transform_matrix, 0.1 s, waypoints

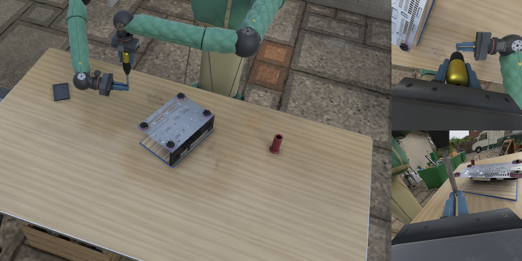R 689 -294 138, -26 96 -9, 97 26 0, 7. L 685 -286 306, 0 0 -100, 0 -100 0, 37. Base. Camera 1972 364 1554, -62 -15 -77, -31 95 7
right matrix: -0.027 0.965 -0.259 0.689 0.081 0.261 0.962 -0.294 0.996 0.005 -0.085 0.138; gripper: 0.007
left matrix: 1.000 -0.001 -0.001 0.685 -0.001 -1.000 -0.001 -0.286 -0.001 0.001 -1.000 0.306; gripper: 0.037
base: 0.000 0.000 0.000

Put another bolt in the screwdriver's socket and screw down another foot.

right matrix: -0.011 0.966 -0.260 0.689 0.083 0.260 0.962 -0.294 0.997 -0.011 -0.083 0.140; gripper: 0.008
left matrix: 1.000 -0.003 0.004 0.686 -0.003 -1.000 -0.001 -0.286 0.004 0.001 -1.000 0.306; gripper: 0.001
